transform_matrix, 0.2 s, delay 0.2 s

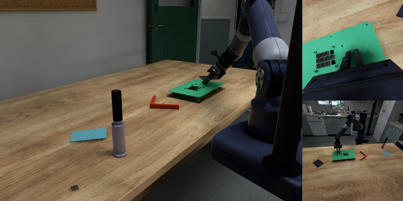R 635 -305 50, 61 19 -77, 30 -95 0, 16. Base. Camera -328 726 417, 78 -54 -33, -57 -82 -1
matrix: 0.733 0.298 0.611 0.635 0.227 -0.954 0.194 -0.305 0.641 -0.003 -0.767 0.050; gripper: 0.016
base: 0.000 0.000 0.000

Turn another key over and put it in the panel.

matrix: 0.733 0.299 0.611 0.634 0.227 -0.954 0.194 -0.306 0.641 -0.004 -0.767 0.046; gripper: 0.013
